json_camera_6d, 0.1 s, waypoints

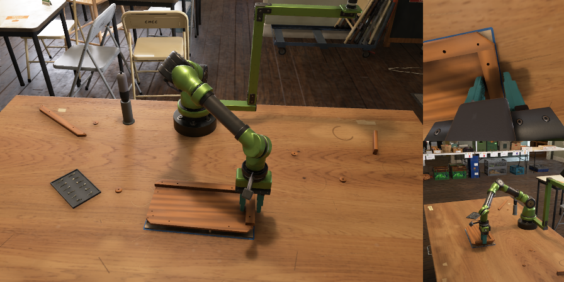R 113 187 1046, -1 80 60, 99 7 -8, 36. Camera 830, 1 -79 -61
{"arm": {"position": [0.113, 0.187, 1.046], "rotation": [0.105, -0.600, 0.793, 0.994, 0.071, -0.078], "gripper": 0.036}}

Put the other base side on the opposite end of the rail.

{"arm": {"position": [0.123, 0.166, 1.042], "rotation": [0.114, -0.605, 0.788, 0.993, 0.077, -0.084], "gripper": 0.036}}
